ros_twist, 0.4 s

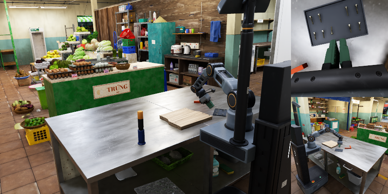R 495 -256 811, -55 -33 -76, -51 86 0, 6. Base. Camera -700 1111 1415, 81 -51 -28, -54 -84 -4

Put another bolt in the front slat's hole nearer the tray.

twist: {linear: {x: 0.155, y: 0.172, z: 0.029}, angular: {x: 0.52, y: -0.88, z: 0.00}}
gripper: {position: 0.000}
cmd_vel: {linear: {x: 0.000, y: 0.000}, angular: {z: 0.000}}
